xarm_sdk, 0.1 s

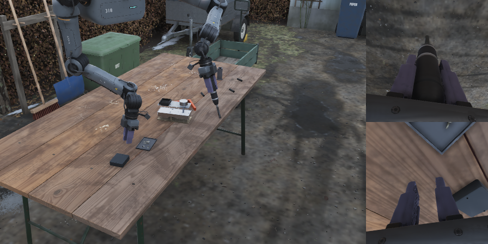R 247 -125 51, -2 -24 -97, 100 -9 0, 27. L 454 268 294, 33 9 -94, -26 96 0, 33. Base. Camera 1562 -875 975, -67 57 -48, 65 76 0
right.set_servo_cartesian([247.3, -124.5, 51.2, 179.8, 13.8, 84.9])
right.set_gripper_position(243)
left.set_servo_cartesian([454.2, 268.1, 294.5, -179.7, 20.0, -164.7])
left.set_gripper_position(300)
base.move(0.0, 0.0, 0.0)

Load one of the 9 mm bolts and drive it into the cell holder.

right.set_servo_cartesian([248.5, -122.3, 51.2, 179.7, 13.7, 85.0])
left.set_servo_cartesian([455.2, 269.8, 296.4, -179.7, 20.2, -164.7])
left.set_gripper_position(3)
base.move(18.4, 33.1, -5.1)
